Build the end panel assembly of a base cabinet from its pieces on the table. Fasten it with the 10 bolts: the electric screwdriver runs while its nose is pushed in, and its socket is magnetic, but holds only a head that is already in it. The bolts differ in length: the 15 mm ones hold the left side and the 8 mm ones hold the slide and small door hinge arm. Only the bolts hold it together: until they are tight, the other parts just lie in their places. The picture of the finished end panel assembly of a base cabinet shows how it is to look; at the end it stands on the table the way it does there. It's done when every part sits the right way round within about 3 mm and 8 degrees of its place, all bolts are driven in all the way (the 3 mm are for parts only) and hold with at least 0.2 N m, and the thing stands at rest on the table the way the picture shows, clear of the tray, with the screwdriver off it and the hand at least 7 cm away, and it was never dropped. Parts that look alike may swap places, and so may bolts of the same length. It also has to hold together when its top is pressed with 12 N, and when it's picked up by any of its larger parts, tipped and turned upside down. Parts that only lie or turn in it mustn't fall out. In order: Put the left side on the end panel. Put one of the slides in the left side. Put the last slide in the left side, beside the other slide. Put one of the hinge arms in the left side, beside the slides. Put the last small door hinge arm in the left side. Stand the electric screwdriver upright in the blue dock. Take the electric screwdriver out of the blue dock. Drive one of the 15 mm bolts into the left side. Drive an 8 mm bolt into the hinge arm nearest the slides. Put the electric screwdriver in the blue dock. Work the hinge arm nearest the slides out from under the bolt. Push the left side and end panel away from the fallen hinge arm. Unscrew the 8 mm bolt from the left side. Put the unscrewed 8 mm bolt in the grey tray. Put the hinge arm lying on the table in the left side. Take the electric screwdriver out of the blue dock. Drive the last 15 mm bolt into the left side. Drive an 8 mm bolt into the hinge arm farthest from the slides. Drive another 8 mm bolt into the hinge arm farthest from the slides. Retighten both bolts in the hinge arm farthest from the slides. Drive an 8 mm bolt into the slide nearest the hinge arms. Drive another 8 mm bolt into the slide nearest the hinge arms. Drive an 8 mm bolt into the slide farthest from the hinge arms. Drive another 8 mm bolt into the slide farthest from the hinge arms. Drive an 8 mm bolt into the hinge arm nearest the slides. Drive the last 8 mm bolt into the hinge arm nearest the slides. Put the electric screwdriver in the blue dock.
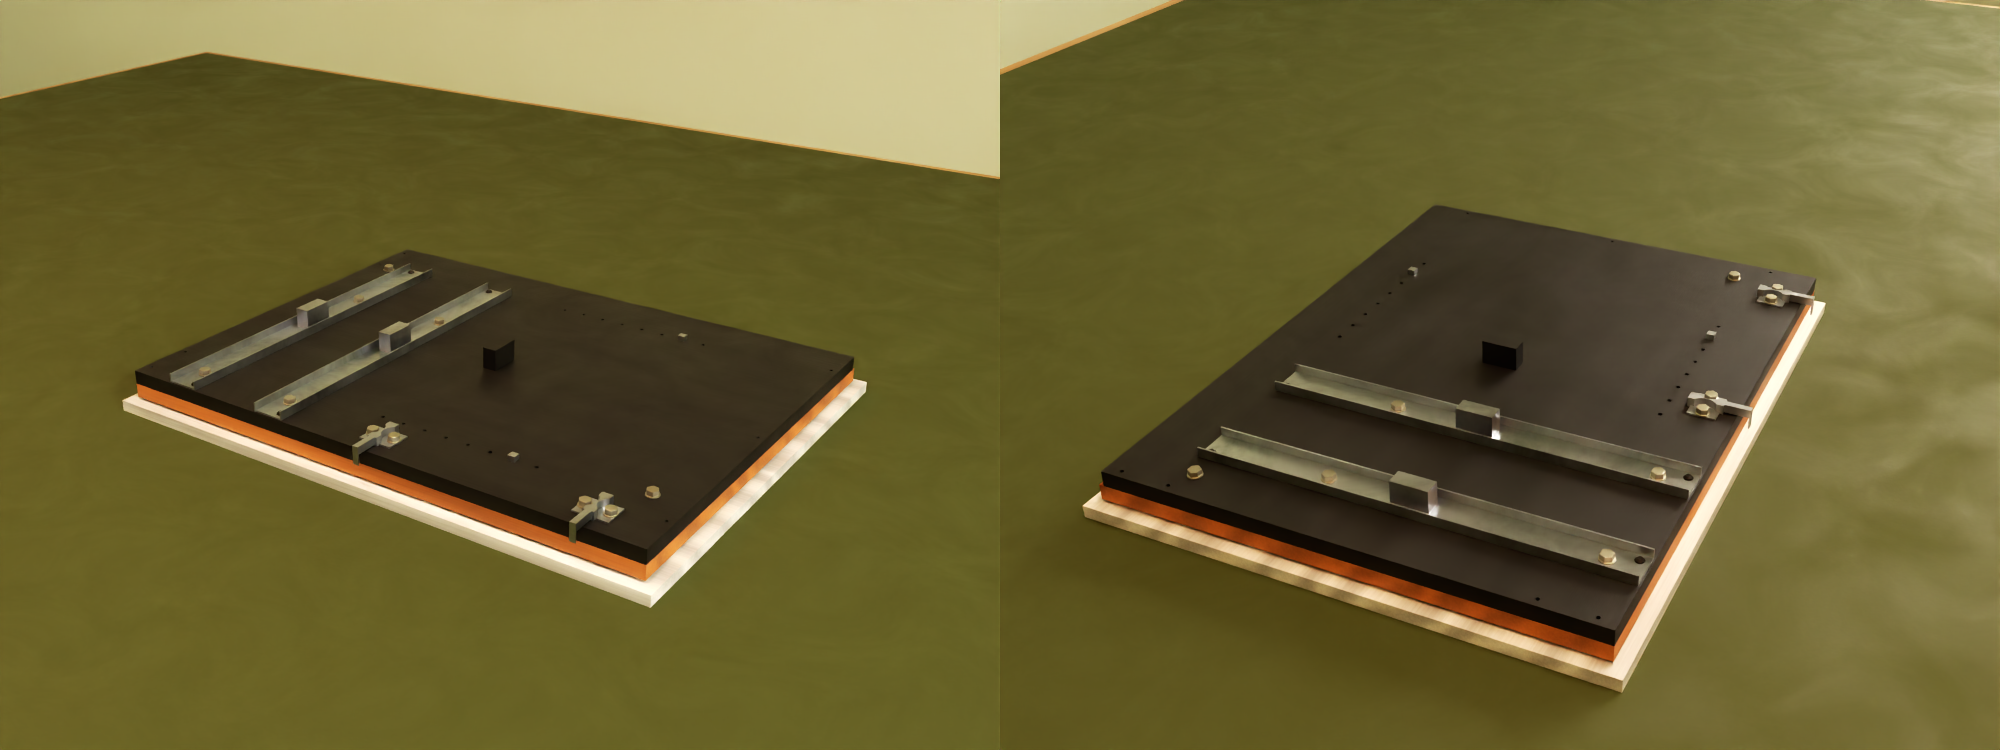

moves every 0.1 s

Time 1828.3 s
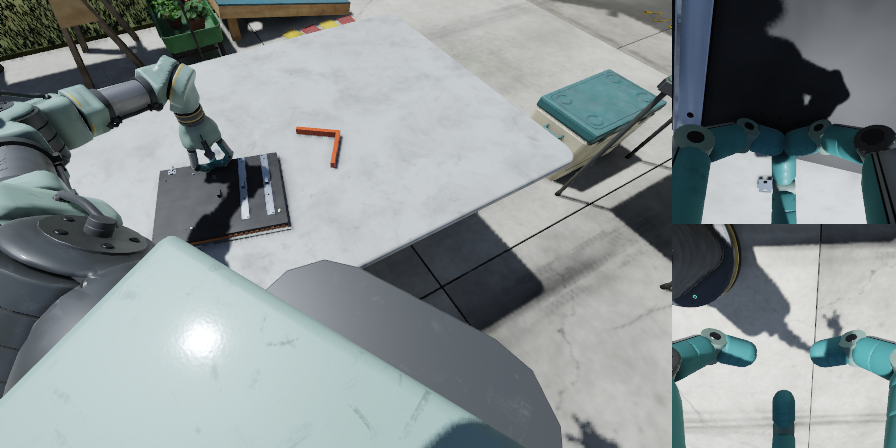C558 R619586269500600500600500493043t500470633i526515633m475514633e636522201 L419647387500600498450499414001t500508632i508496632m493496632e390570326 E530559

Lt500504500i503498500m497498500
Lt500505500i504497500m496497500
Lt500506500i505497500m495497500
hold
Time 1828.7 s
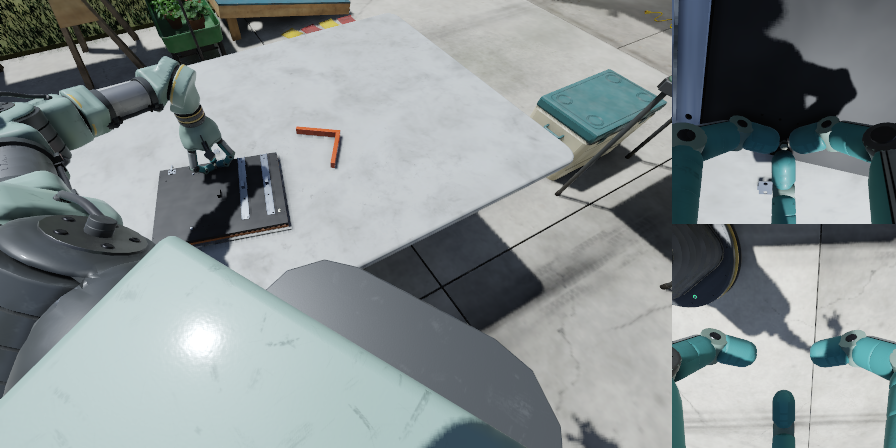C558 R619586269500600500600500493043t500470633i526515633m475514633e636522200 L419647387500600498449498414011t500514632i512494632m488493632e390570326 E530559

Lt500502501i502498501
Lm499500501
L500498499501501500500
L500498499501507500500
L500498498500516500500
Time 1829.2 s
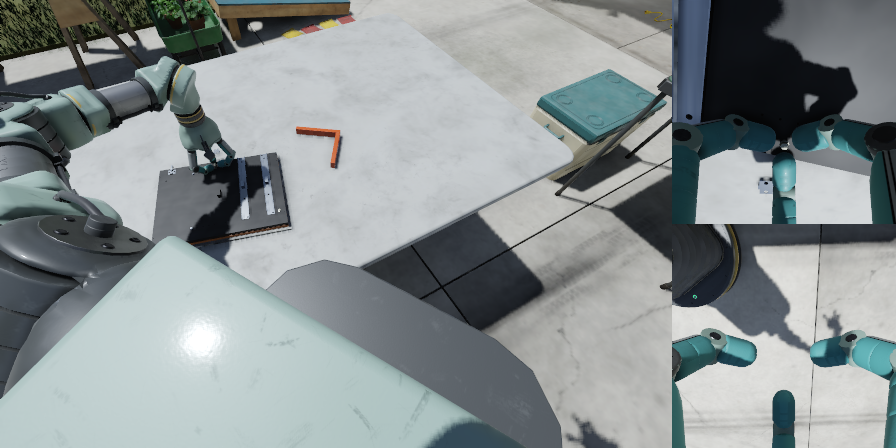C558 R619586269500600500600500493043t500470633i526515633m475514633e636522200 L419647387500600499448499415015t500515633i513492633m487492633e390570325 E530559

L500498498500531500500
L500498499500546500500
L500498499500559499500
L500499499500566499500
